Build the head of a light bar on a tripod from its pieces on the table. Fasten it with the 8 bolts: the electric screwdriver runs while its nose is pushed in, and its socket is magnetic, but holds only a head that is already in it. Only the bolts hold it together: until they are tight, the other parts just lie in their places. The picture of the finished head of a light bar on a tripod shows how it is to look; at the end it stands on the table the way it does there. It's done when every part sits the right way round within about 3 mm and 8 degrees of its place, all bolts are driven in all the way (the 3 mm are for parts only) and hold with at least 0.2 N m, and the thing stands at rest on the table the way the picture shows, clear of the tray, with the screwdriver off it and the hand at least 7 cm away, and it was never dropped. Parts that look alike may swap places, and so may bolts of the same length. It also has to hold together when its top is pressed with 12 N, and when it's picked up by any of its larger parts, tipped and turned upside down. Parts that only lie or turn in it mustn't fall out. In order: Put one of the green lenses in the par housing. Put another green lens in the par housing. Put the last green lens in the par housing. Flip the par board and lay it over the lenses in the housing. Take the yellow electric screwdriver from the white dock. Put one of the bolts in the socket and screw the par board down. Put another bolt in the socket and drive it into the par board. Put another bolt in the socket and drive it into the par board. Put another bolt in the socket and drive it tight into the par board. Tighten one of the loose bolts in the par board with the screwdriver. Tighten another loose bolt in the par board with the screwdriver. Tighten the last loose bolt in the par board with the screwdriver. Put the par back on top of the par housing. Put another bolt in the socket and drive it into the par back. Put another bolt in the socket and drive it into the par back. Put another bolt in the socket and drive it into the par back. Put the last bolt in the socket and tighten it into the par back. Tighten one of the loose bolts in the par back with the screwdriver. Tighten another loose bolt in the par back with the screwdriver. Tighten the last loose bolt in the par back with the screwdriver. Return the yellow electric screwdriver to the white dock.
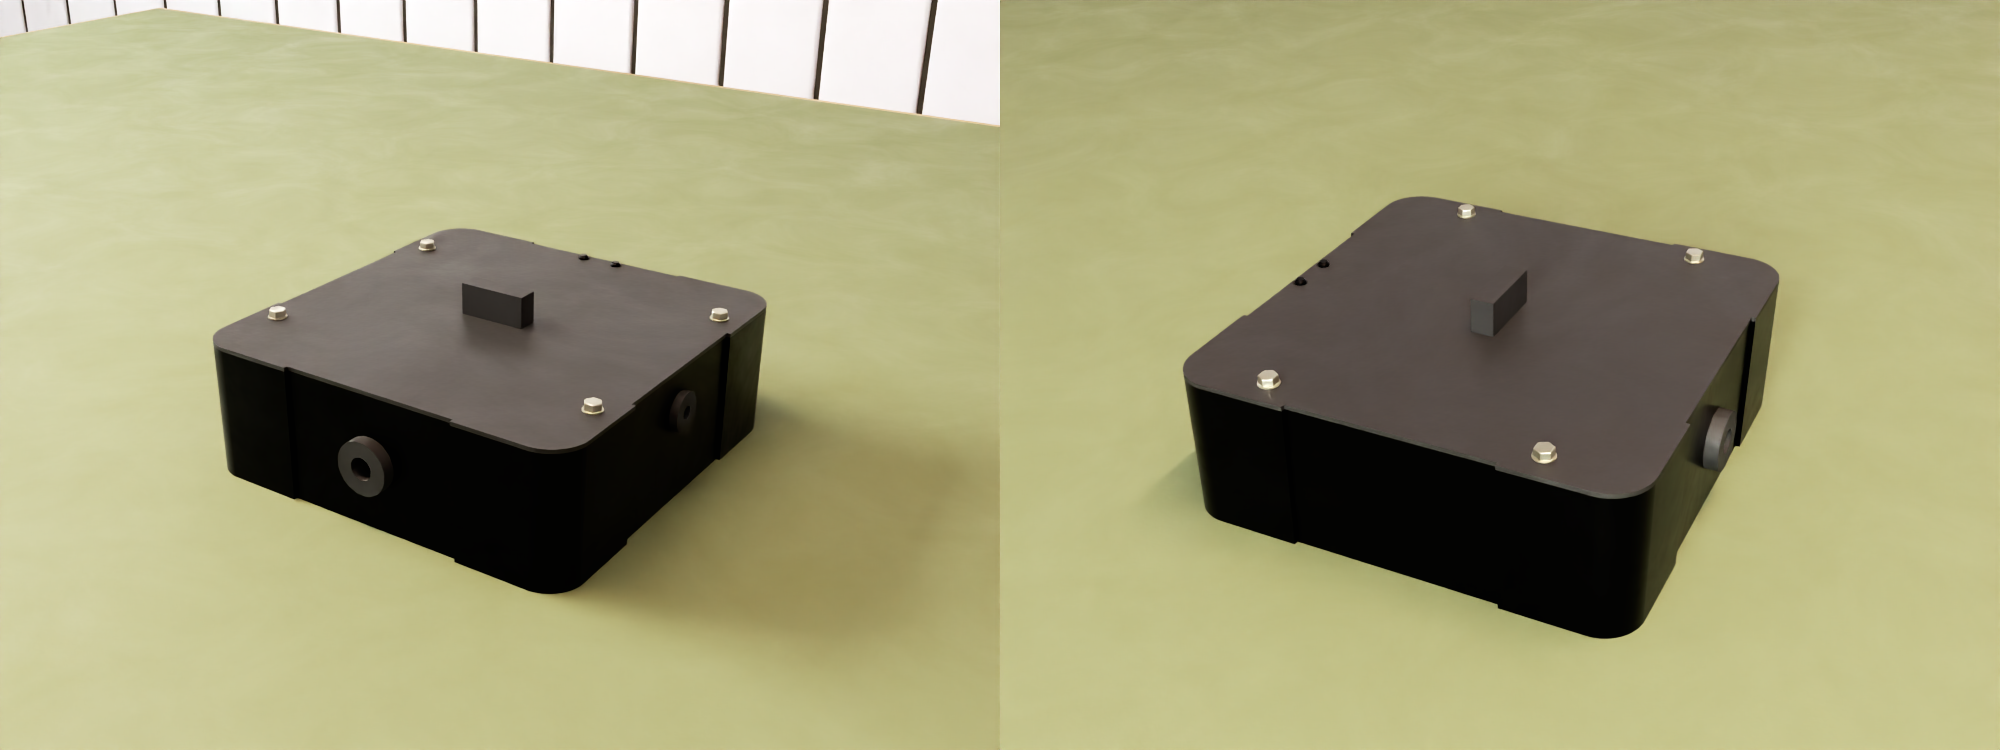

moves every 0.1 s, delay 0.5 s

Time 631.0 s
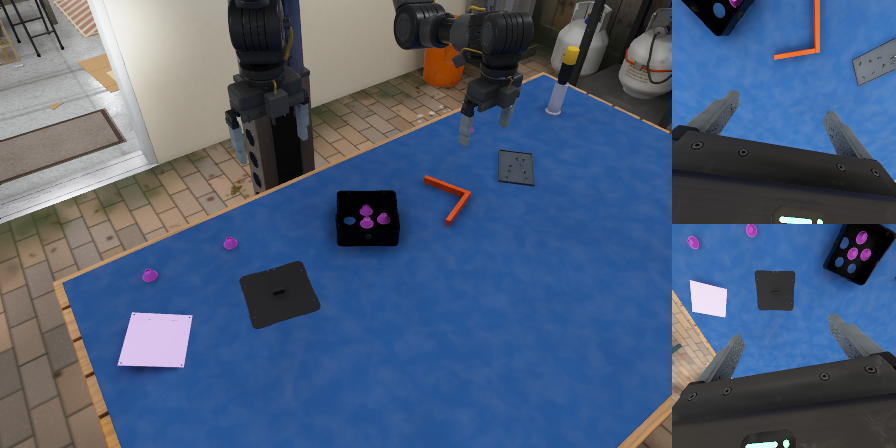C544 R469625433500600500583500556110e411545441 L574649476500600500583500556110e546619544

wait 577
R500505500 L500505500e500505500
R500513500 L500513500e500513500
R500521500e500522500 L500522500e500522500
R500526500e500527500 L500527500e500528500
R500530500e500530500 L500530500e500531500
R500530500e500530500 L500530500e500532499
R500527500e500528500 L500527500e499531498
R500523501 L500523501e499529497
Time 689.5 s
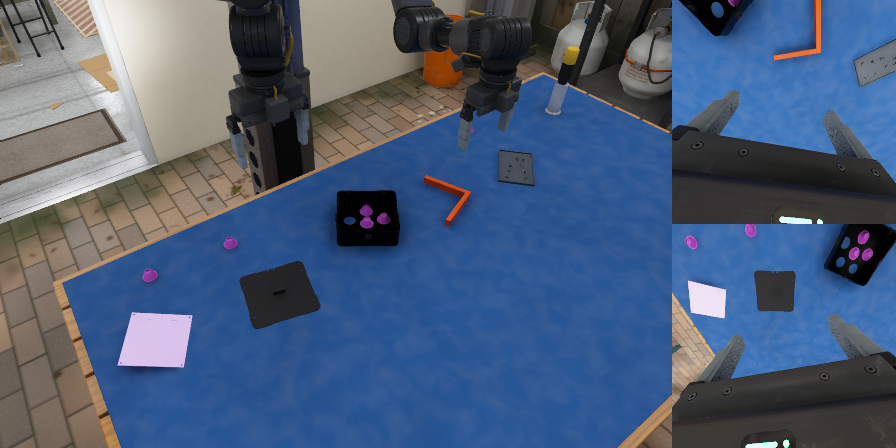C544 R468630433500600500583500556110e411550441 L574654476500600500583500556110e546623544

R500515501 L500515500e499522496
R500506500
R500501500 L500500500
hold
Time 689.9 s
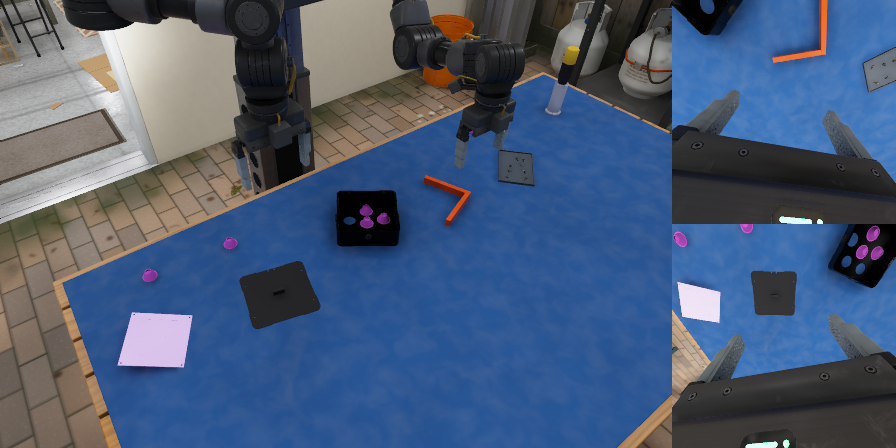C544 R469643432500600500583500556110e411562441 L574667476500600500583500556110e546634545

hold
hold
hold
hold
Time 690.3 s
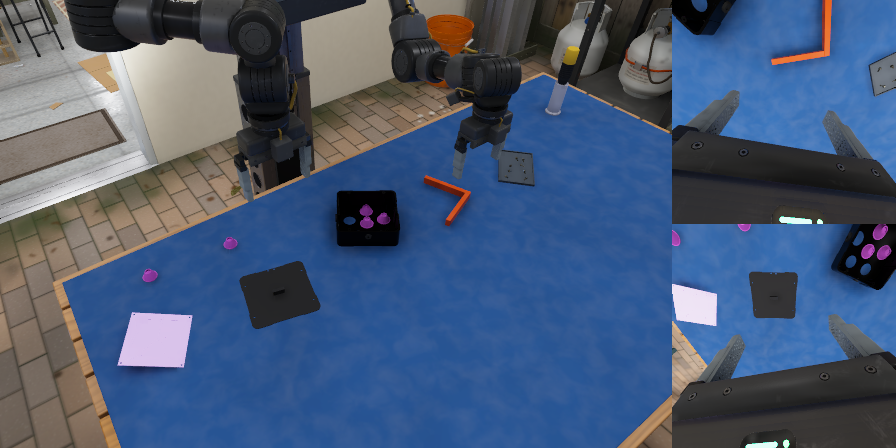C544 R469646432500600500583500556110e411567441 L574670476500600500583500556110e546639544

hold
hold
hold
hold
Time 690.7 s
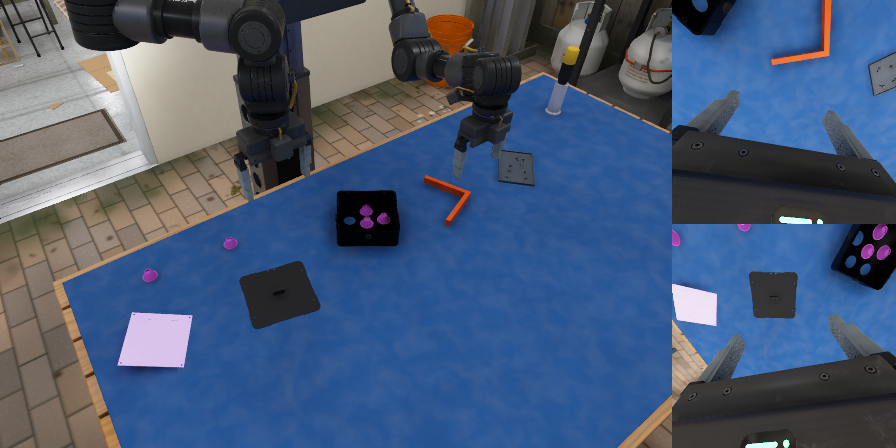C544 R469647433500600500583500556110e411567441 L574671476500600500583500556110e546639544

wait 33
Re500496500
R498503502
R495507504500501500492e495497501
R489515508e491498501
R485520510500502500482e488496501
R479527514500503500500e486497502
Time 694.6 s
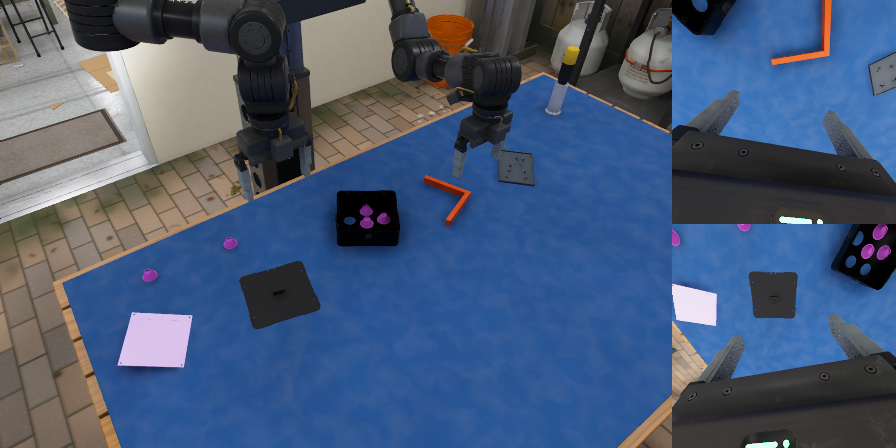C544 R468647433500600500583500556110e411567441 L574671476500600500583500556110e546639544

R474535519500503500490
R472538520500503500500e478518502
R470541520500504500490 Le501497501
R470542520500504500500
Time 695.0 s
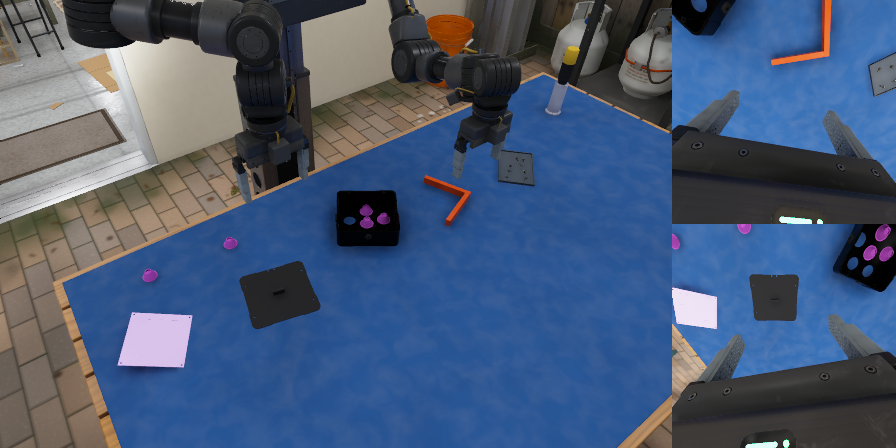C544 R466651435500600500583500555096e408566442 L574671476500600500583500556110e546639544

R472541520500504499490
R471541521500504500500
R471540521500504500491
R471541520500503500500
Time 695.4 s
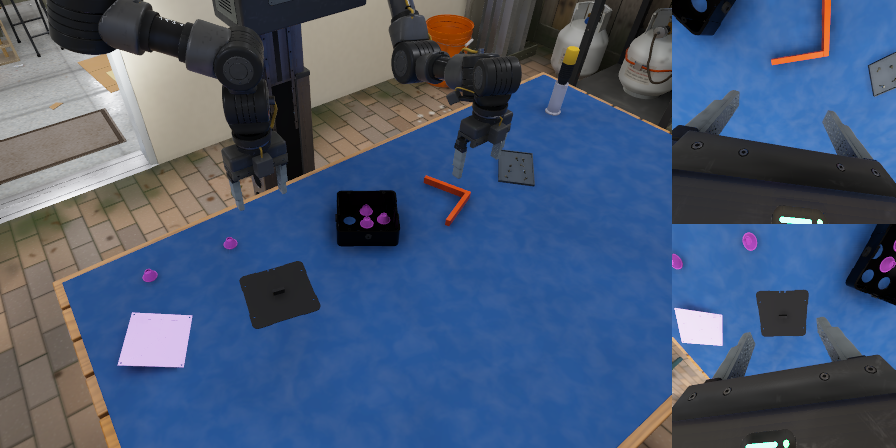C544 R455666442499600500586501551075e400572443 L574671476500600500583500556110e546640543

R473540519500503499494
R476534516500503500500e485518508
R481527514500503500500
R487518510
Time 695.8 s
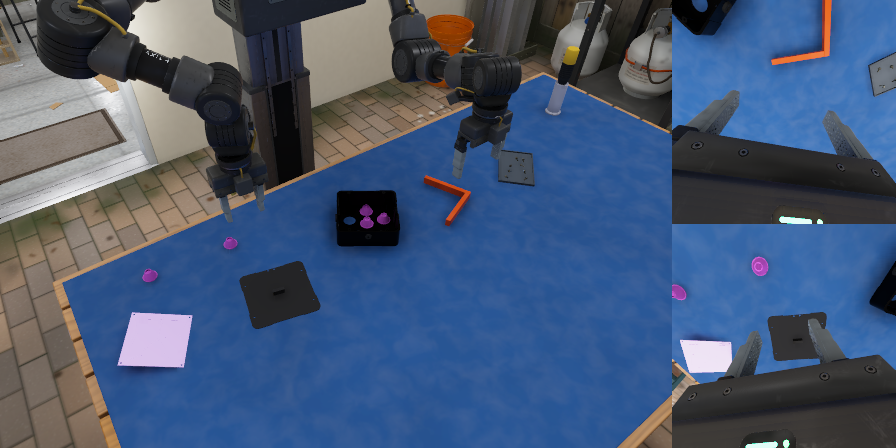C544 R443683451499600500589501546055e391583445 L574671476500600500583500557110e546640544

R491513508500501500500
R496506503
R499502501500500500503
R500500500
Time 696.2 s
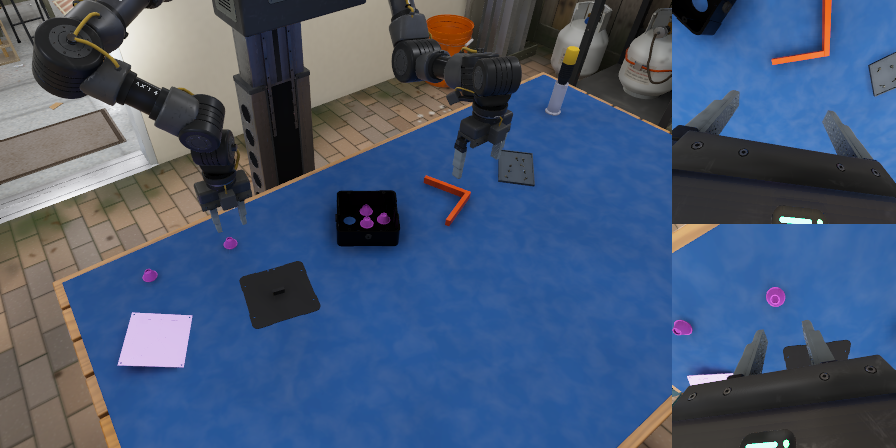C544 R432700458500600500591500542046e385591448 L574670476500600500583500556110e546639544

R500499500500500500497
hold
hold
hold
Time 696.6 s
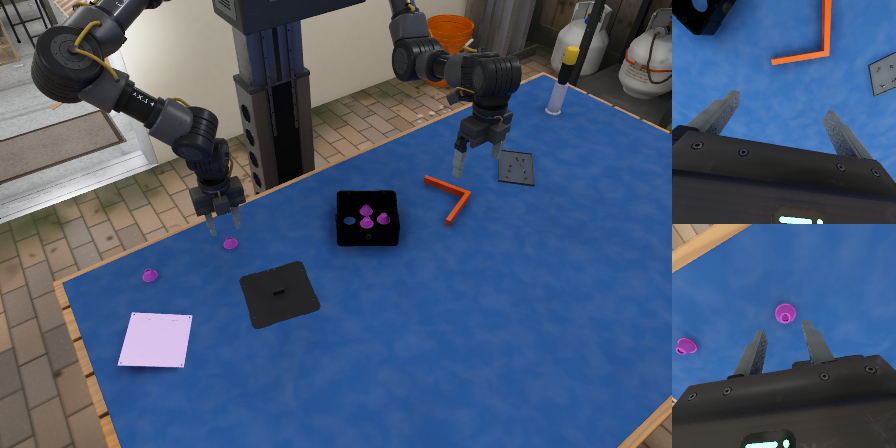C544 R429703460499600500591500541047e384593449 L574671476500600500583500556110e546639544

hold
hold
hold
hold
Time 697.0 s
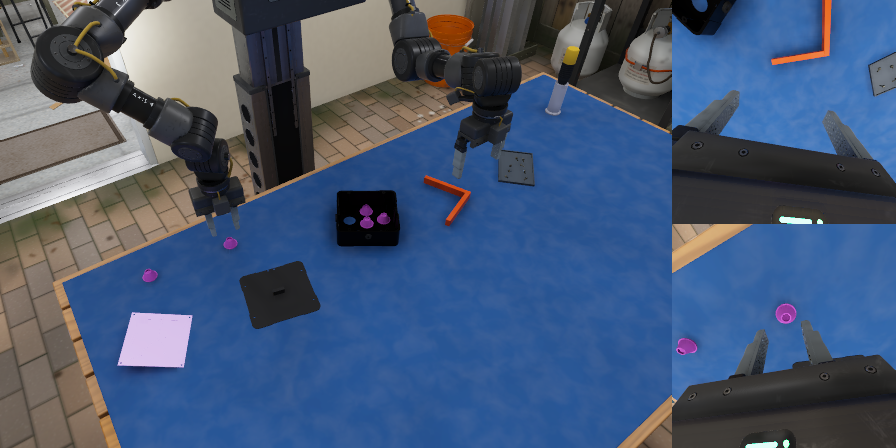C544 R429703460499600500591500541044e383593449 L574671476500600500583500556110e546639544

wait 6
R501503501
R501508501
R501516502
R500524503
R501526503500500499500e508516500
R501522502
R501515501
R500508501
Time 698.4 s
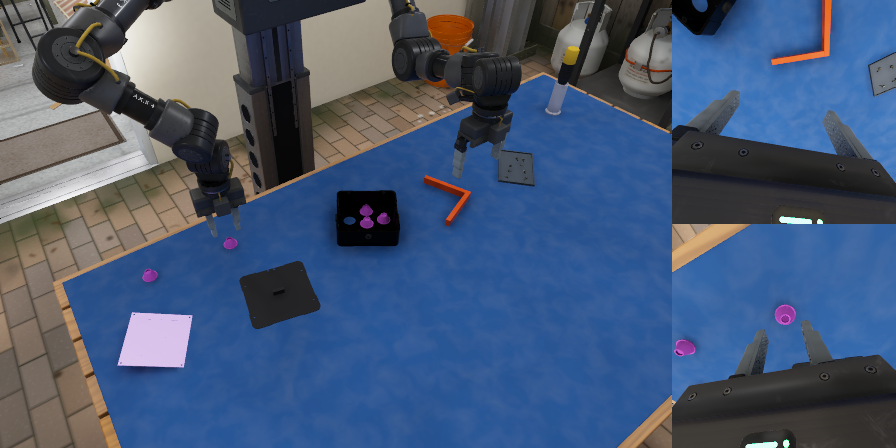C544 R430705461499600500591500541044e385595449 L574671476500600500583500556110e546639544

R500504501
hold
hold
R500500500500500500460
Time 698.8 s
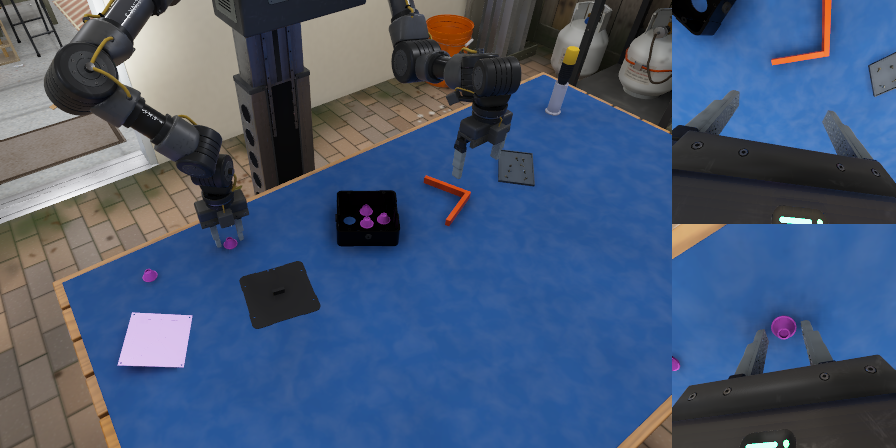C544 R430715462500600501591500541044e387601450 L574671476500600500583500556110e546640544

R500500500499500500460
R500500501499500500461
R500500501
hold
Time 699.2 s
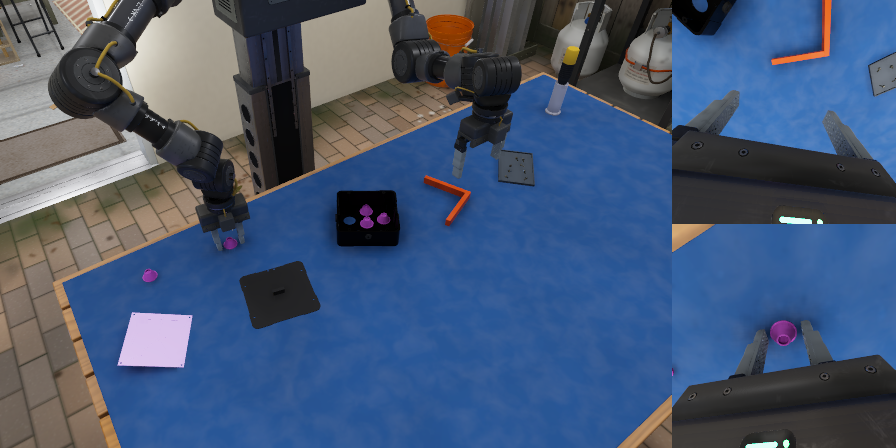C544 R430717462500600500591500541044e388602450 L574671476500600500583500556110e546640544

hold
hold
hold
hold
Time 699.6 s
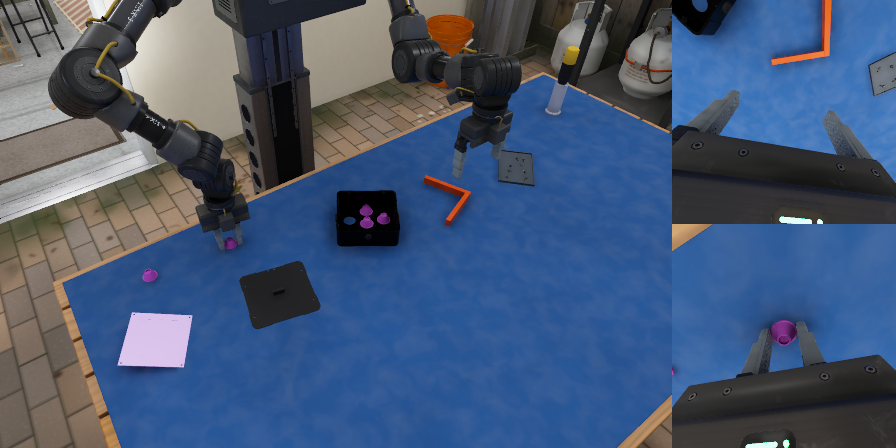C544 R430717462500600500591500541032e388602450 L574671476500600500583500556110e546640544

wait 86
L502500500500500499500
L505498499499501497500
L511496497498503493500
L516493494496504489500
L520490492495506486500
L523488491494509483500
L523486489494511480500
L521487488494514478500e524497512
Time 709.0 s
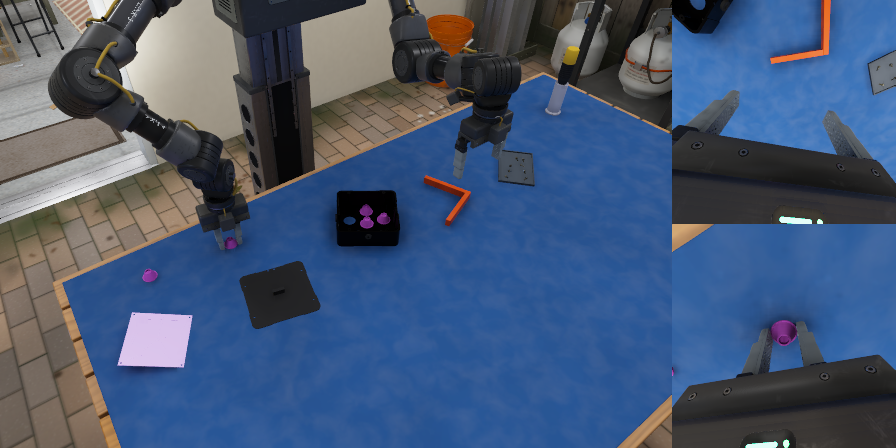C544 R430717462500600500591500541032e388602450 L575670476503600499583498556110e547640544

L518488488494517477500
L513492490495520478500
L509496493496522479500
L507497496497523480500e537492521
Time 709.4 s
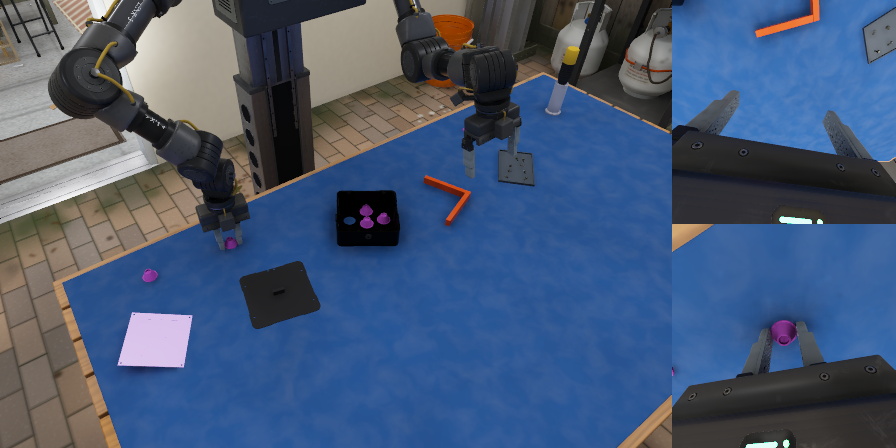C544 R430717462500600500591500541032e388602450 L584666473524597490586483547110e555641548

L509494498495523482500
L513488501492521487500e552475526
L515487507491519492500e556466529
L516491517493517497500e555461532
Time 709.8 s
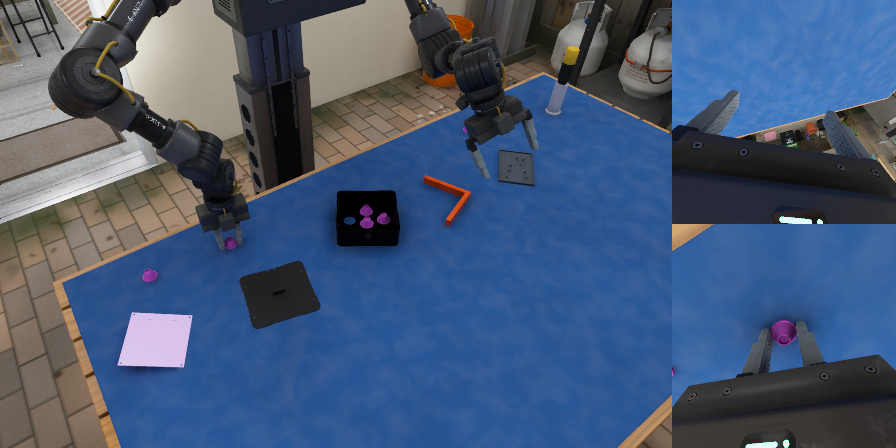C544 R430717462500600500591500541032e388602450 L590662468549583474586457527110e568639555

L516501531498514502500e551459538
L516510546503511506500e545457542
L516519560508508509500e540456545
L517526574512505512500e534457549
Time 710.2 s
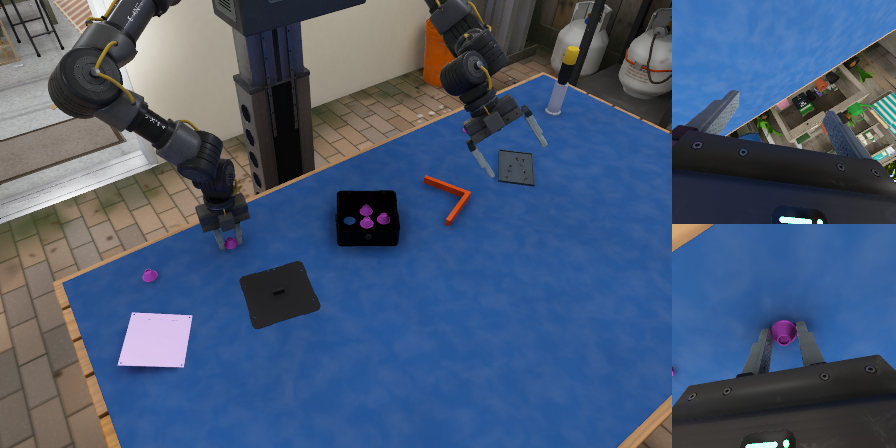C544 R430717462500600500591500541032e388602450 L595658468555565448578438505110e588629565

L516527584515500514500e527459550
L512526592517496515500e521461550
L508525598518492516500e515464550
L502521598518489517500e510469548
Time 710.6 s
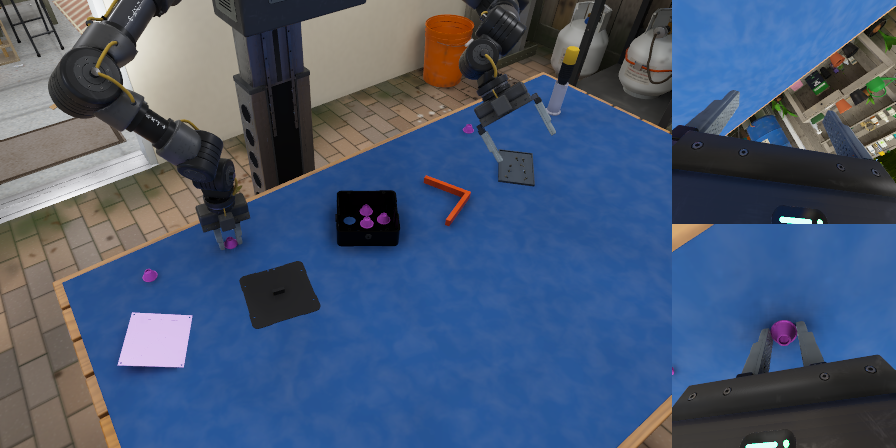C544 R430717462500600500591500541032e388602450 L602662486542570441581442490110e608612582

L496516595517488517500e505472546
L491512588516487515500e502477542
L487508579515487514500e499481537
L485505567513488512500
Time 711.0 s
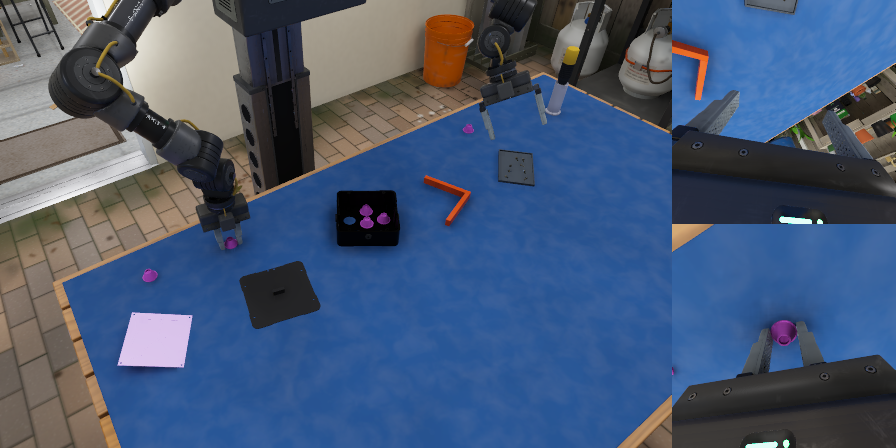C544 R430717462500600500591500541032e388602450 L607672518529586457590460482110e617597603

L485502556511489511500e497489527
L486501542508491508500
L489500528505494506500
L494500515503497503500
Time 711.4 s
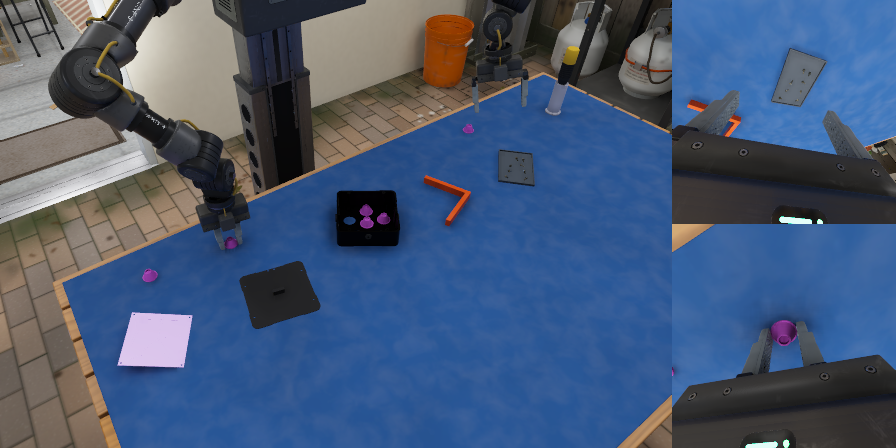C544 R430717462500600500591500541032e388602450 L604679560512598486599487494110e618587622

L498499505
hold
hold
hold
